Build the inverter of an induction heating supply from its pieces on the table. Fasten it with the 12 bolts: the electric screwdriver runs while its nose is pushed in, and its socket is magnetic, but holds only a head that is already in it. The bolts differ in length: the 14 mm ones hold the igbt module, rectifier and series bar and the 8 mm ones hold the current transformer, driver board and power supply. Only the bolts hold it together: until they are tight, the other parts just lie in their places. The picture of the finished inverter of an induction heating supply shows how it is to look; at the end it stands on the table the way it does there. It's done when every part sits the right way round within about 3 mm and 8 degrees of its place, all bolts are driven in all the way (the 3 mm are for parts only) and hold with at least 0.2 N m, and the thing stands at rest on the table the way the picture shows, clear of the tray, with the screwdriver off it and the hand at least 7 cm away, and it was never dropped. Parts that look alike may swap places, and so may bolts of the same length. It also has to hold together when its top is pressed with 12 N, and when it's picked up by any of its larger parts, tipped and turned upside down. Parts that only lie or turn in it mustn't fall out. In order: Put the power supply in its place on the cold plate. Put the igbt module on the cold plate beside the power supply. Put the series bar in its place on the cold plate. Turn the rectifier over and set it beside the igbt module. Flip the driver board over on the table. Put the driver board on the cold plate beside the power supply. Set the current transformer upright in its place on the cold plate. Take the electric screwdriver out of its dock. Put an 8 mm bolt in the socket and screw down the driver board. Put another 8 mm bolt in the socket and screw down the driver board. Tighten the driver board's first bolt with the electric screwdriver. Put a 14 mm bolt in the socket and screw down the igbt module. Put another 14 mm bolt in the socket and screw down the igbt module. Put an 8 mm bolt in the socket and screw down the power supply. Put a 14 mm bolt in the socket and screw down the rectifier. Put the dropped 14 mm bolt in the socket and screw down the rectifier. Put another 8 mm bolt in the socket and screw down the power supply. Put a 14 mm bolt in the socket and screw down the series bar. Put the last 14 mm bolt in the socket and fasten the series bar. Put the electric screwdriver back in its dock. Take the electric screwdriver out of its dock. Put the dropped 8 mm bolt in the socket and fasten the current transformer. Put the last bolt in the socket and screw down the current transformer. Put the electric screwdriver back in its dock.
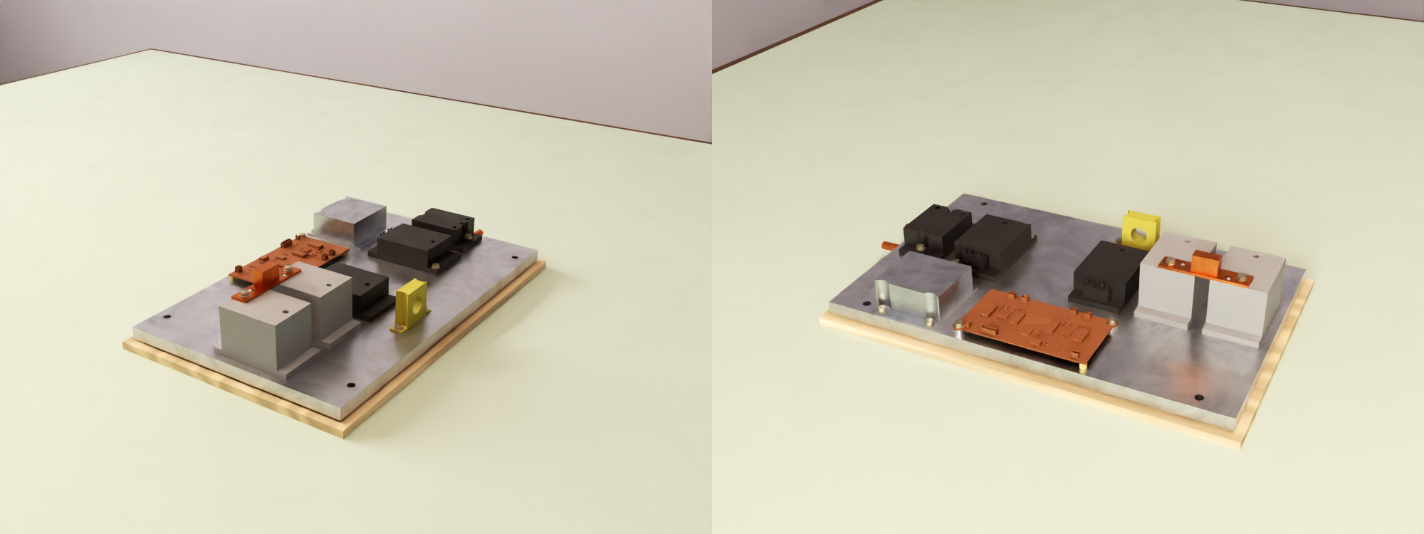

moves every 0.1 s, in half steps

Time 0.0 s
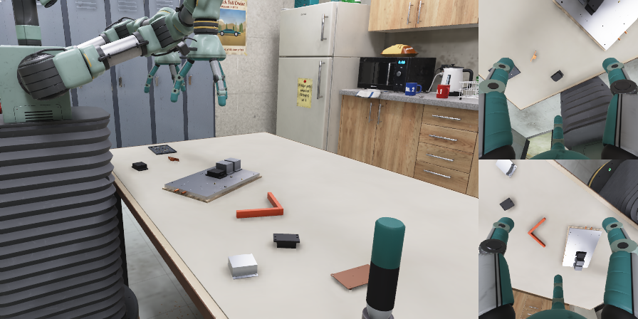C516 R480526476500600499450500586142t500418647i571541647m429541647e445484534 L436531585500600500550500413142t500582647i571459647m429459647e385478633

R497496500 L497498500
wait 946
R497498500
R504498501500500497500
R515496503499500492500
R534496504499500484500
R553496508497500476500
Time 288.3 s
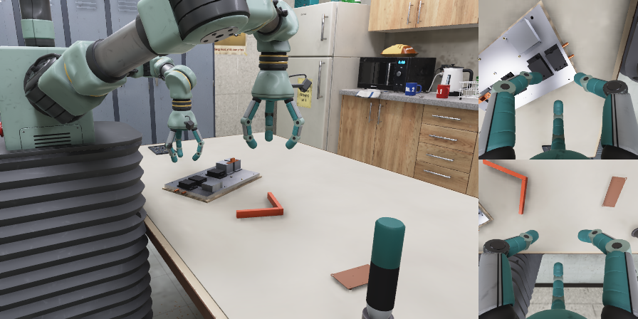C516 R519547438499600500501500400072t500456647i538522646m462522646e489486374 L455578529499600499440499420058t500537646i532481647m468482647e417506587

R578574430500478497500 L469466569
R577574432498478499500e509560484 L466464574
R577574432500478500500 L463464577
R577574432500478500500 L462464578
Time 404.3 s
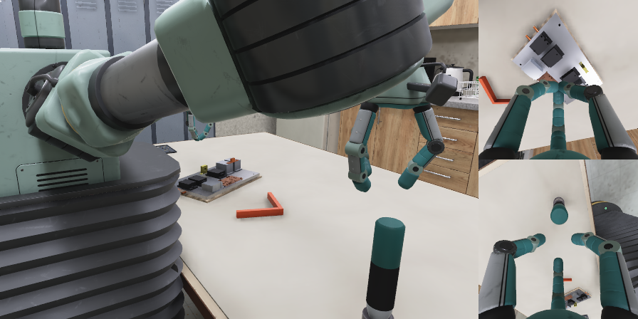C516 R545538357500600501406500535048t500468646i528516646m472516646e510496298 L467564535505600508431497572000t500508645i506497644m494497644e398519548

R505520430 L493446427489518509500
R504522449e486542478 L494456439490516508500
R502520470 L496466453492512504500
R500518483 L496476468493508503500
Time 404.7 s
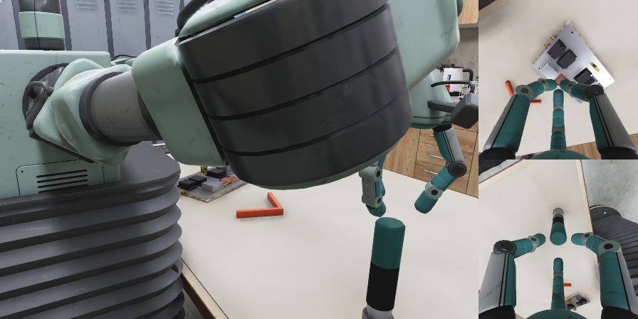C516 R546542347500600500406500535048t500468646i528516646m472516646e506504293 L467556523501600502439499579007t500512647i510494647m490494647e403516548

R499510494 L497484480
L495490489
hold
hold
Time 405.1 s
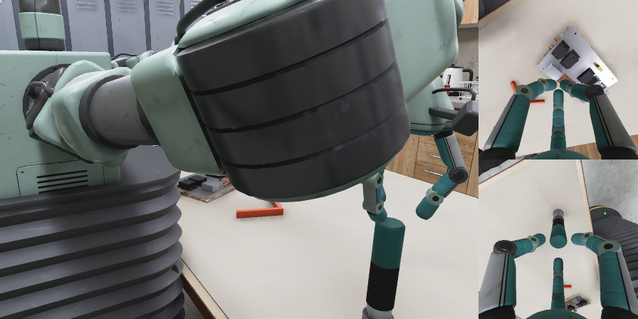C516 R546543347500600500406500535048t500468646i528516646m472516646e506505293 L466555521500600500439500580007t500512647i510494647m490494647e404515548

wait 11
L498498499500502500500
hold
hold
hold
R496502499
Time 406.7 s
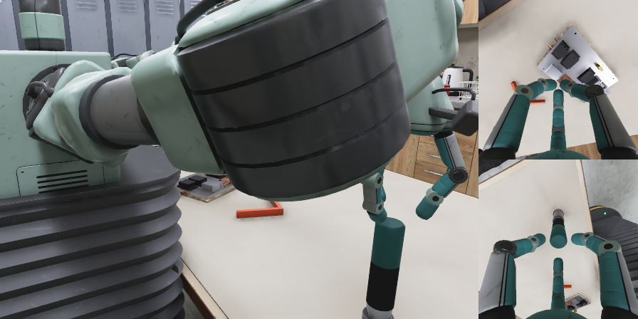C516 R546543347500600500406500535048t500468646i528516646m472516646e506505293 L466555521500600500440500580007t500512647i510494647m490494647e404515548

R496510499
R497524500
R496538502
R496552502
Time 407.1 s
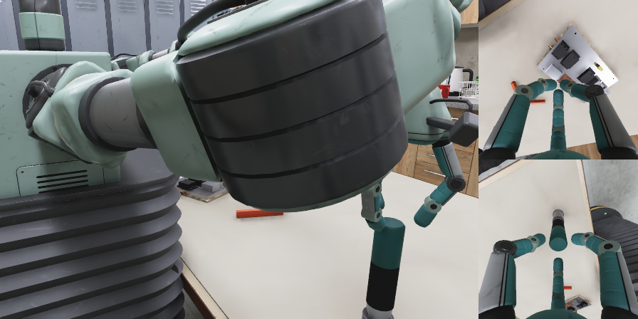C516 R546547347500600500406500535048t500468646i528516646m472516646e506507292 L466555521500600500440500580007t500512647i510494647m490494647e404515548

R496564499
R496570499
R496572499
R496574499
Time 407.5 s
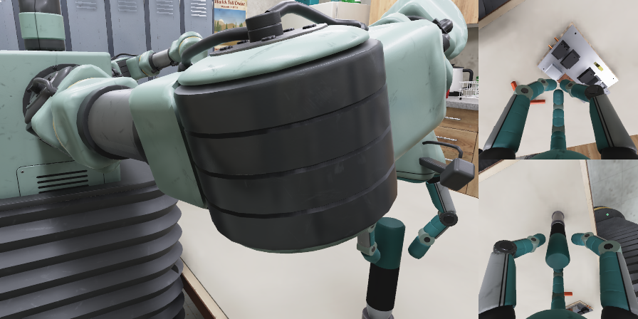C516 R546556347500600500406500535048t500468646i528516646m472516646e505512291 L466555521500600500440500580007t500512647i510494647m490494647e404515548

R497574500
R497566500
R497552500
R497538500
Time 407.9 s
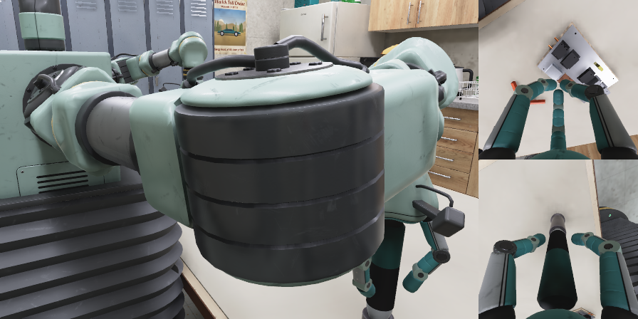C516 R546569347500600500406500535048t500468646i528516646m472516646e505515290 L466555521500600500440500580007t500512647i510494647m490494647e404515548

R498526499
R498516499
R498510499
hold
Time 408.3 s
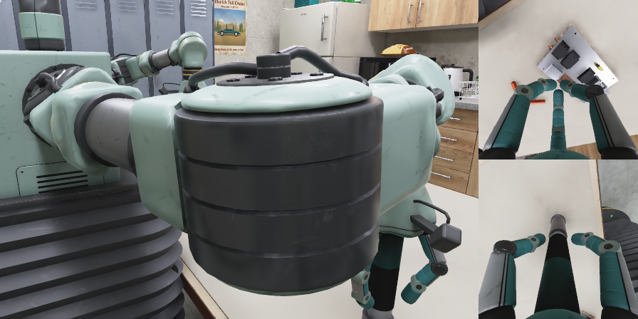C516 R546572347500600500406500535048t500468646i528516646m472516646e504516290 L466555521500600500440500580007t500512647i510494647m490494647e404515548

hold
R498506499t500505500i496498500m504498500 L500498500
hold
Rm504498500
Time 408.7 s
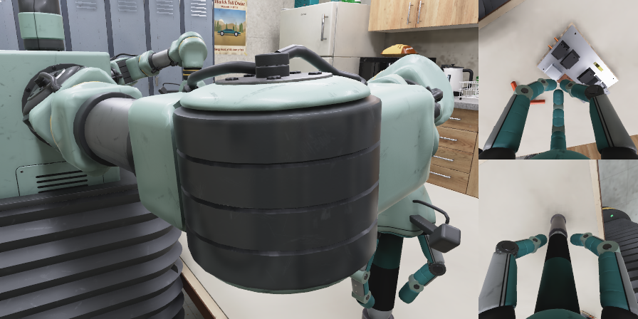C516 R546572348501600500406500535044t500471646i526515646m474515646e504516290 L466555521500600500440500580007t500512647i510494647m490494647e404515548

Rt500505500i496498500m504498500
Ri496498500m504498500
Rt500504500i496498500m504497500
Rt500499500i496498500m504497500
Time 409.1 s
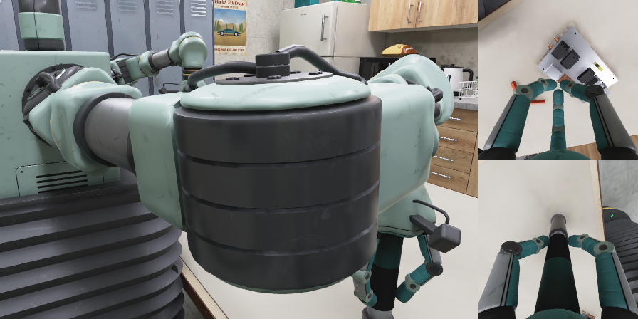C516 R546572348501600500406501535033t500476647i522513646m479512646e505516290 L466555521500600500440500580007t500512647i510494647m490494647e404515548

Ri499499500m504497500
Rt500501500m501500500
Rt500514495i485491493m515492493
Rt500526488i471483482m528484481
Rt500532481i463478471m537479470
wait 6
R497496498i464479471
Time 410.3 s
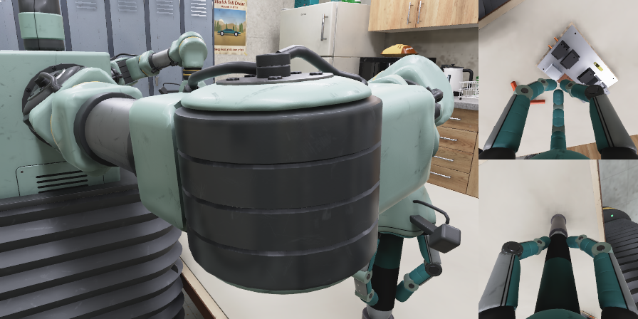C516 R546572348501600500406501535027t500478646i519512646m482510646e505516290 L466555521500600500440500580007t500512647i510494647m490494647e404515548

R497484498
R497462498
R497434498
R497408500
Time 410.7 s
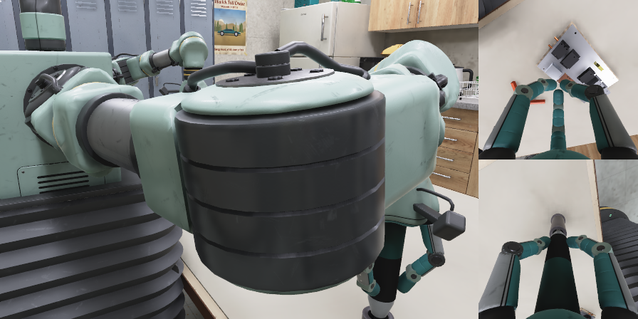C516 R546568347500600500406500535027t500478646i519512646m482510646e504515290 L467555521500600500440500580007t500512647i510494647m490494647e404515548

R497396500
R498394503
R497394505
R496406519
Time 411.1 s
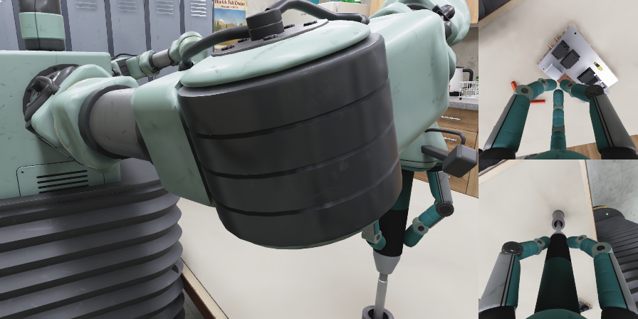C516 R546551347500600500406500535027t500478646i519512646m483510646e506511292 L467555521500600500440500580007t500512647i510494647m490494647e404515548

R492422539
R486444568m536480471
R483466598
R479482617
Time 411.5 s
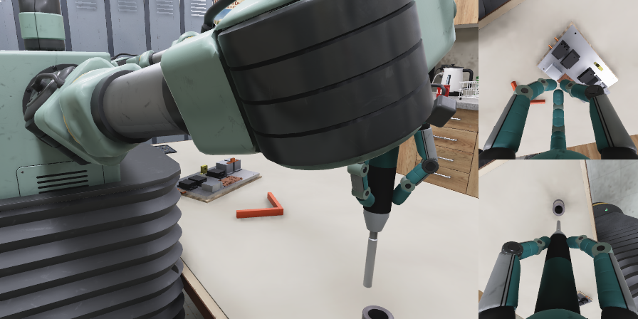C516 R545543358500600500406500535027t500478646i519512646m483510646e511503297 L467555521500600501440500580007t500512647i510494647m490494647e404515548

R477492630e560448581
R476496635
R475496634i465478471
R475496634
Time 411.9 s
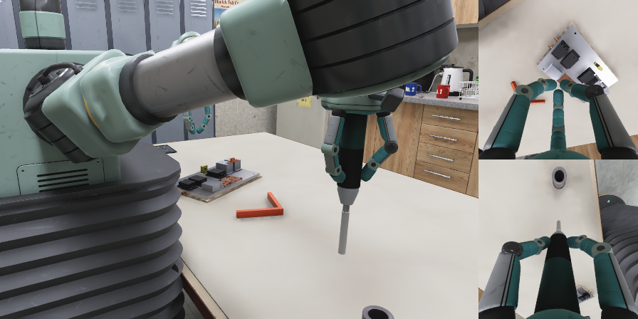C516 R541542379500600499406501535027t500478646i519512646m483510646e520495311 L467555521500600500440500580007t500512647i510494647m490494647e404514548

R476494635
R477494633
R476496628
R479498607e533482599
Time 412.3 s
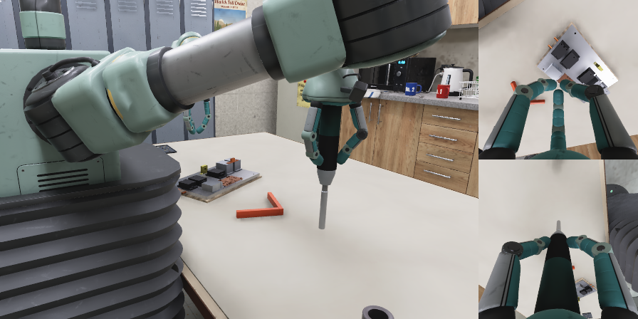C516 R538542398500600499406500535027t500478646i519512646m483510646e528491329 L467555521500600500440500580007t500512647i510494647m490494647e404514548

R481498582
R489496551
R492496526
R496496509m535481471
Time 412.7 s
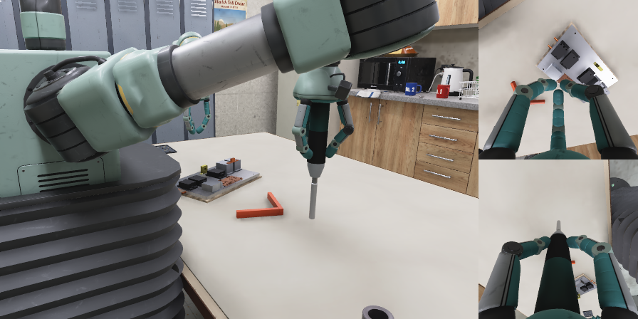C516 R536542409500600500406500535027t500478646i519512646m483510646e531489338 L466555522500600500440500580007t500512647i510494647m490494647e404515548

hold
hold
hold
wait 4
B500504500
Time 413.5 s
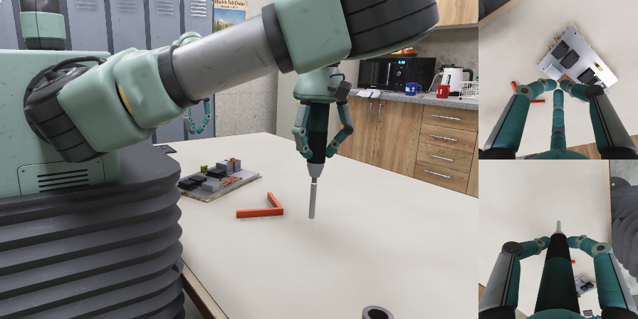C516 R536543409500600500406500535027t500478646i519512646m483510646e531489339 L466555521500600500440500580007t500512647i510494647m490494647e404515548

B500510500
B500518500
B500525500
B500532500
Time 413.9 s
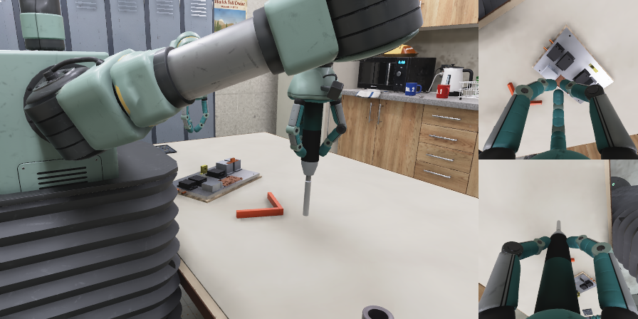C516 R533543414500600500406500535027t500478646i519512646m483510646e528489345 L463555527500600501440499580007t500512647i510494647m490494647e400515553

R495494504 B500538500
B501544500
B501549500
B500554500
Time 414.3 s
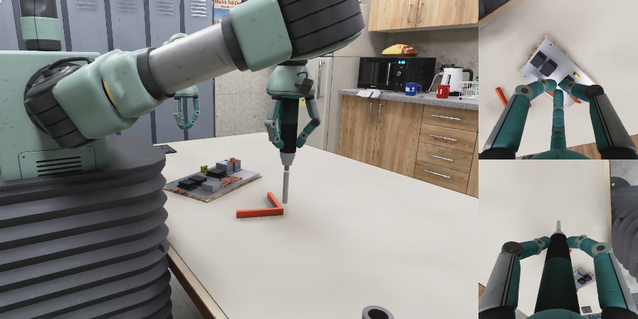C516 R526543428500600500406500535027t500478646i519512646m483510646e519489360 L456555540500600501440500580007t500512647i510494647m490494647e392515569

B500559500
Rm535481472 B500563500
B500566500
B500569500
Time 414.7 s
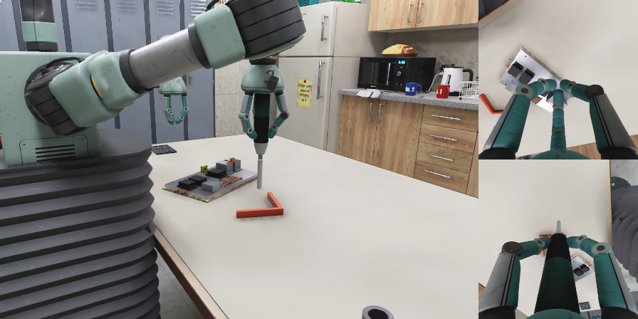C516 R511543453500600500406500535027t500478646i519512646m483510646e506489383 L441555565500600500440500580007t500512647i510494647m490494647e379515592

B501571500
B501572500
B501573500
B500573500
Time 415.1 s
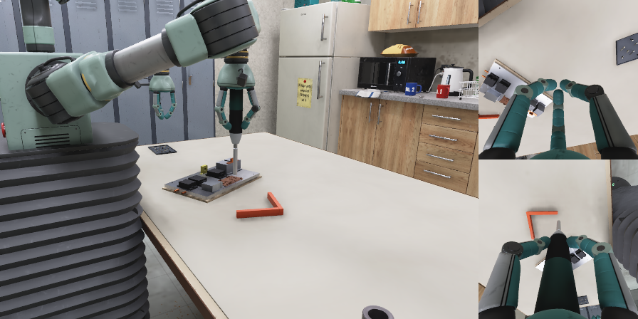C516 R498543476500600500406500535027t500478646i519512646m483510646e491489409 L429555589500600500440500580007t500512647i510494647m490494647e364515618

B500572500
Ri464477471 B500570500
B501568500
B501565500
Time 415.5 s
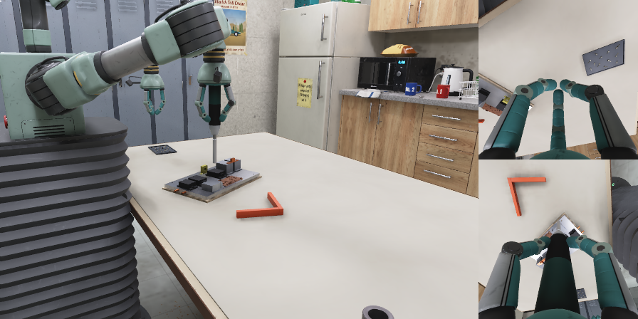C516 R481542506500600500406500535027t500478646i519512646m483510646e477489435 L412555618500600500440500580007t500512647i510494647m490494647e349515644

B501561500
B500557500
B500552500
B500547499
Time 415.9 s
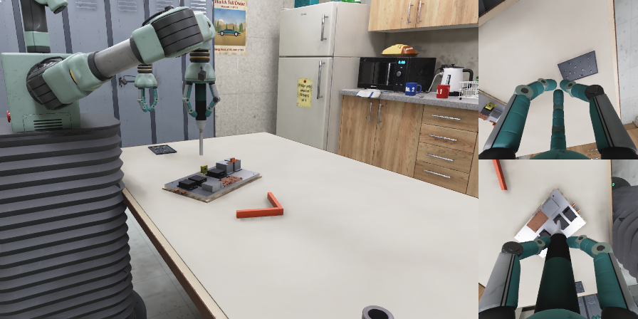C516 R470543527500600500406500535027t500478646i519512646m483510646e465489456 L400555640500600500440500580007t500512647i510494647m490494647e337515666

B500541500
B500535500
B500529500
B500522500
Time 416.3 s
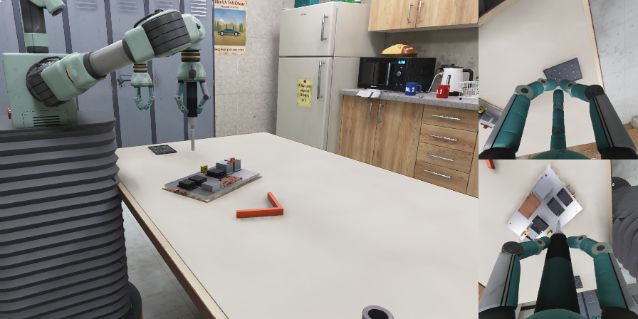C516 R462542540500600500406500535027t500478646i519512646m483510646e457489470 L393555652500600500440500580007t500512647i510494647m490494647e330515679

B500515500
B500507500
hold
hold
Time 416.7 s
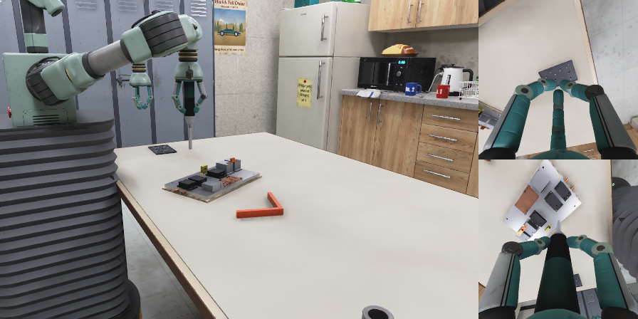C516 R460542544500600500406500535027t500478646i519512646m483510646e455489473 L390555656500600500440500580007t500512647i510494647m490494647e328514682

hold
Ri464478470
hold
hold
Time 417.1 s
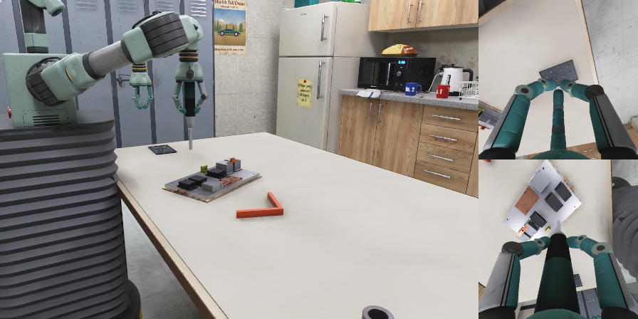C516 R460543544500600500406500535027t500478646i519512646m483510646e455489473 L390555656500600500440500580007t500512647i510494647m490494647e328515682

hold
hold
hold
hold
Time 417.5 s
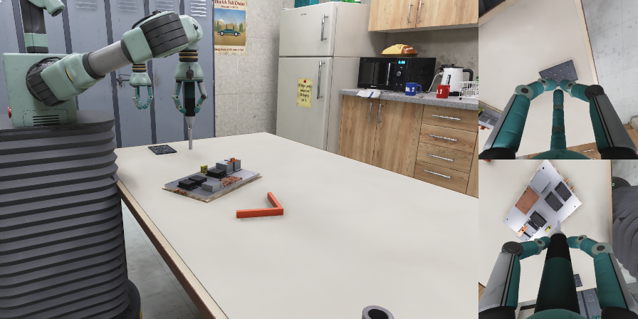C516 R460543544500600500406500535027t500478646i519512646m483510646e455489473 L390555656500600500440500580007t500512647i510494647m490494647e328515682

hold
hold
hold
hold
Ri464477470
hold
hold
hold
hold
hold
hold
hold
hold
hold
hold
hold
hold
hold
hold
hold
hold
hold
hold
hold
hold
Rm535482473
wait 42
Ri464478469
hold
hold
hold
hold
hold
hold
hold
hold
hold
hold
hold
hold
hold
hold
hold
hold
hold
hold
hold
hold
hold
hold
hold
hold
hold
hold
hold
hold
hold
hold
hold
hold
hold
Ri464477469
hold
hold
hold
hold
hold
hold
hold
hold
Rm535482474
hold
hold
hold
hold
hold
hold
hold
hold
hold
hold
hold
hold
hold
hold
hold
hold
hold
hold
hold
hold
hold
hold
hold
hold
hold
Rm534481474
hold
hold
hold
hold
hold
hold
hold
hold
hold
hold
hold
hold
hold
Rm535482474
hold
hold
hold
hold
hold
hold
hold
Ri463478468
hold
hold
hold
hold
hold
hold
hold
L500498497
R498496503503500502500 L506502492500504500500
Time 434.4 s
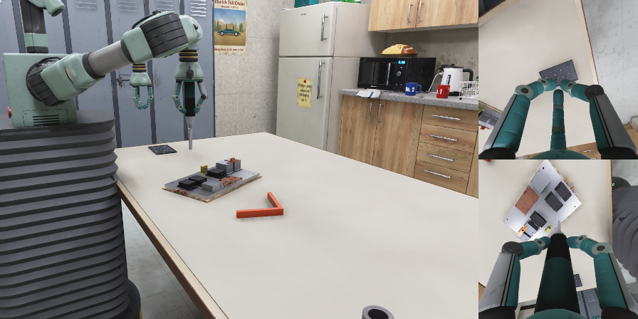C516 R460543544500600500406500535027t500478646i519512646m483511646e455489473 L390555656500600500440500580007t500512647i510494647m490494647e328515682

R498496510509500504500 L513508485500510500500
R498498520518500510500 L528516473500520500500
R495500531527500514500 L544524462500530500500
R495502543537500521500 L562532446500542500500
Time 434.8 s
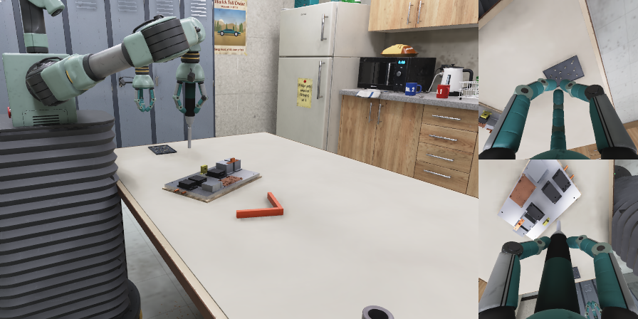C516 R460543547496600507406493535027t500478646i519512646m483511646e456492472 L394557653500600500447500585007t500512647i510494647m490494647e333516682

R493504551544502524500 L578540435500552500500
R492504560551502528500 L587546424500558500500
R491504565555502529500i464477468 L592548421500560500500
R491504569557502530500 L592550418500562500500
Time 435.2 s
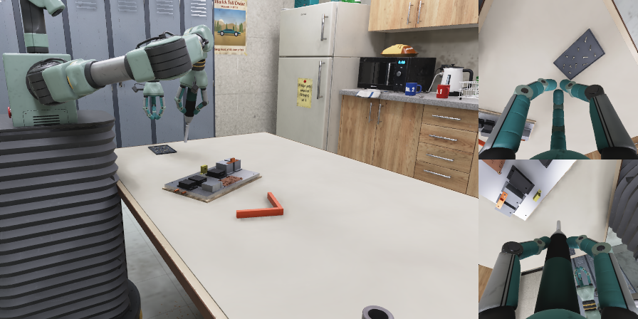C516 R458544557482593532409472531027t500478646i519512646m483511646e458502469 L408564642500600500475500597007t500512647i510494647m490494647e349518678

R491506569557502530500 L591550419500562500500
R491506569557502530500 L590550421500562497500
R491506565554502528500 L586548426500558497500
R491504557548502526500 L576544434500552497500
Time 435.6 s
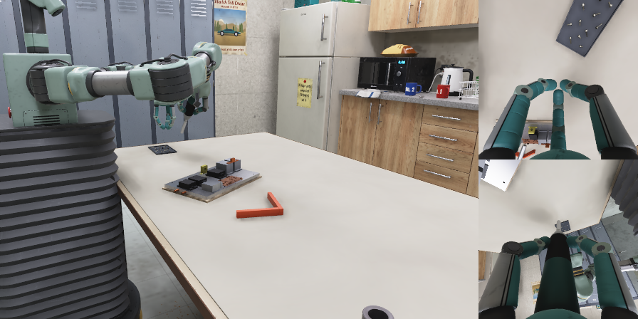C516 R457545570467572560417447518027t500478646i519512646m483511646e459515467 L424574629500600500512500599007t500512647i510494647m490494647e365521670

R491502548541500522500 L563536444500544497500
R492500536530500516500m534482475 L546526459501534498500
R494500525522500511500 L532516471500522500500
R494498515 L516508484500512500500
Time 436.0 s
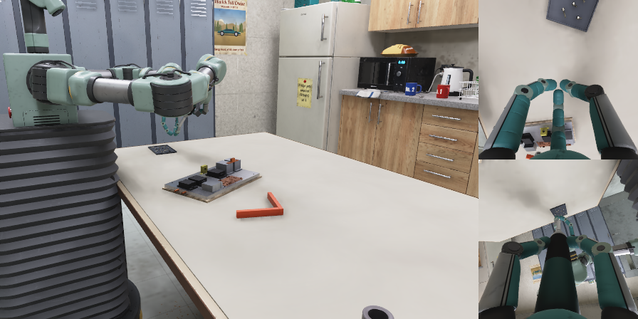C516 R456546576461558571422438508027t500478646i519512646m483511646e459524467 L432578622499600500530500595007t500512647i510494647m490494647e375523664

hold
hold
hold
Ri463478468
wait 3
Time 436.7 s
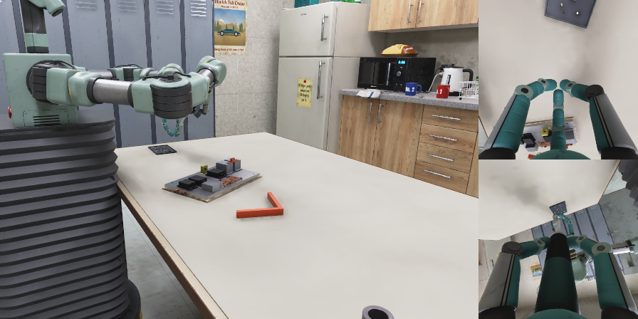C516 R456546576461557572423437507027t500478646i519512646m483511646e459525467 L433579621500600500531500595007t500512647i510494647m490494647e376523663

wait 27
L493500507500498500500
L486502517500494500500
L475506532501486498500
L466510545500478497500
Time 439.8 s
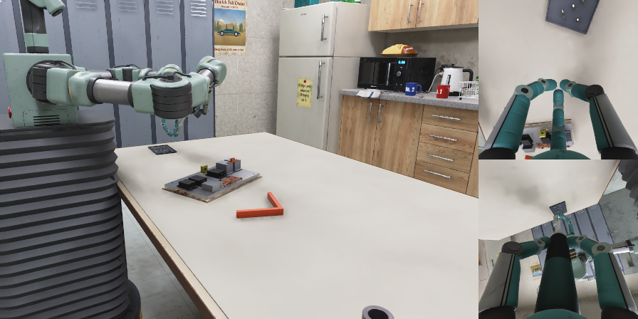C516 R456546576461557572423437507027t500478646i519512646m483511646e459525467 L431580624500600501527499596007t500512647i510494647m490494647e374524664

L455514561500470497500
L443518575500462500500
L433522585500458500500
L427524593500454500500
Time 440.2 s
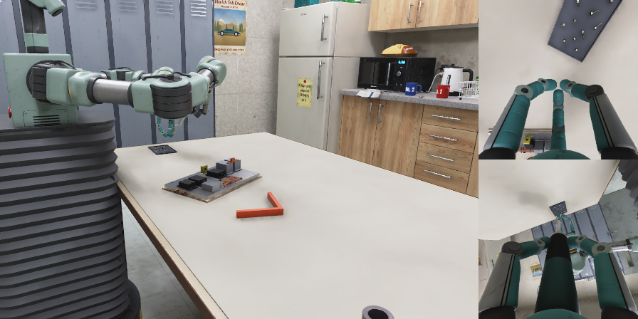C516 R456546576461557572423437507027t500478646i519512646m483511646e459525467 L424582634500600500510500599007t500512647i510494647m490494647e363527671

L425526596500452500500
L427528598500452500500
L431530591500456500500
R498496499 L438532581500460500500
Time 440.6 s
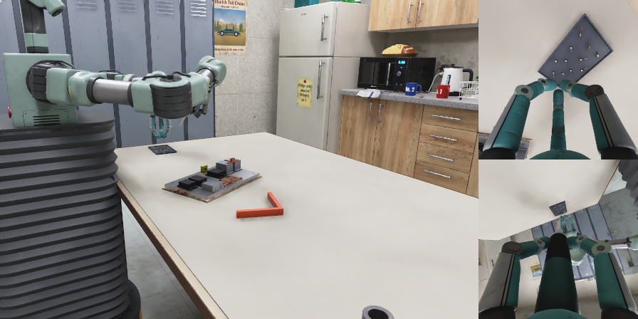C516 R456546577461557572423437507027t500478646i519512646m483511646e459525467 L411588651500600500481500598007t500512647i510494647m490494647e348530678

L448536566500466500500
L459540552500474500500
L471538534501482498500
L481534521
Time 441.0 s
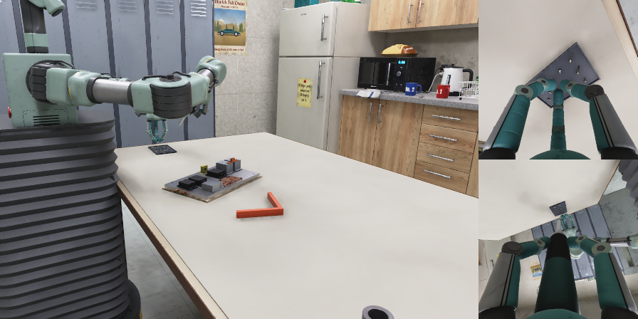C516 R456546577461557572423437507027t500478646i519512646m483511646e459525467 L405594659501600500468500595007t500512647i510494647m490494647e338534680

L490526510500494500500
Rm533481475 L495520504
hold
hold
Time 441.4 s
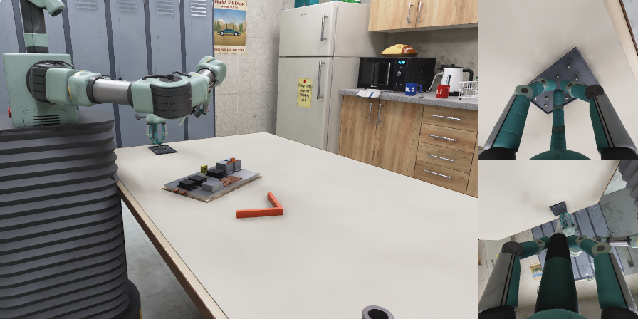C516 R456546577461557572423437507027t500478646i519512646m483510646e459525467 L404597660500600500466500594007t500512647i510494647m490494647e336536680

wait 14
Rm534482476
hold
hold
Rm534482475
hold
hold
hold
hold
hold
hold
hold
hold
L500502497
L500506497503498500500
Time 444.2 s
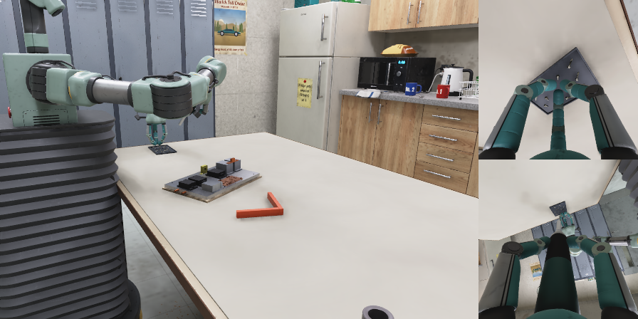C516 R456546577461557572423437507027t500478646i519512646m483511646e459525467 L404598660500600500466500594007t500512647i510494647m490494647e336536680

L502514497503496500500
L502520497
L501524498500496500500
L500524500
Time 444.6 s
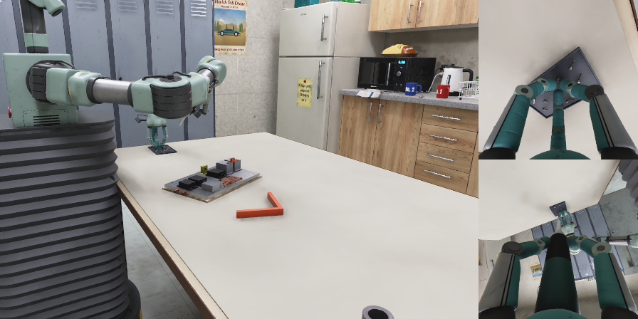C516 R456546577461557572423437507027t500478646i519512646m483511646e459525467 L405601660500600501464499593007t500512647i510494647m490494647e337538679

L498520499
L498512499
L498506499
hold
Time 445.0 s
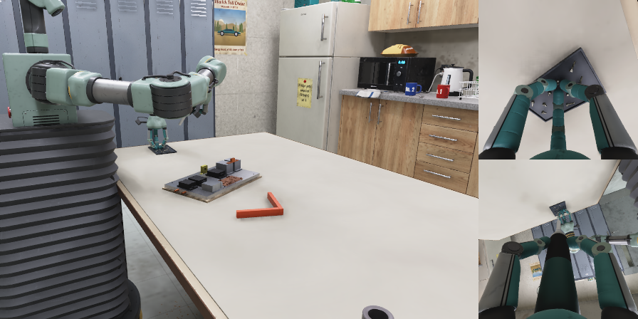C516 R456546576461557572422437507027t500478646i519512646m483511646e459525467 L405603660501600501463499593007t500512647i510494647m490495647e337539679

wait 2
Li500499500m499499500
hold
Ri463477467
Lt500501500
hold
Lt500497500i498501500m502501500
Lt500496500i497502500m504502500
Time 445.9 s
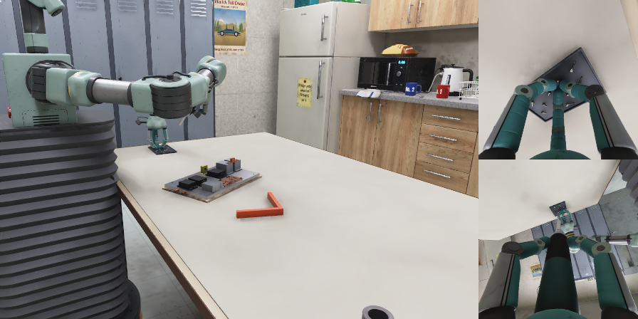C516 R456546576461557572423437507027t500478646i519512646m483511646e459525467 L405603660500600501464499593005t500510646i509495646m490495646e337539679

Li497502500
Lt500496500i496502500m504502500
Lt500496500m504502500
Lt500496500i496502500
